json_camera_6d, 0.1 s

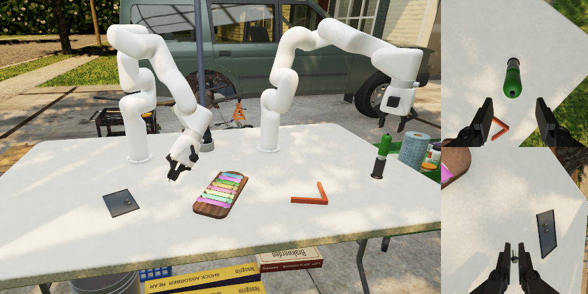R -179 102 1041, -42 89 -16, -74 -44 -51, 11. L 674 -88 1073, 0 91 41, 64 31 -70, 60. Camera 1360, 0 -91 -41
{"right": {"position": [-0.179, 0.102, 1.041], "rotation": [0.528, 0.099, -0.843, -0.737, -0.440, -0.513], "gripper": 0.011}, "left": {"position": [0.674, -0.088, 1.073], "rotation": [0.770, -0.264, 0.581, 0.638, 0.314, -0.703], "gripper": 0.060}}

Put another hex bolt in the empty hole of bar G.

{"right": {"position": [-0.148, 0.101, 1.044], "rotation": [0.598, 0.200, -0.776, -0.695, -0.353, -0.627], "gripper": 0.000}, "left": {"position": [0.674, -0.088, 1.074], "rotation": [0.770, -0.263, 0.581, 0.638, 0.314, -0.703], "gripper": 0.060}}
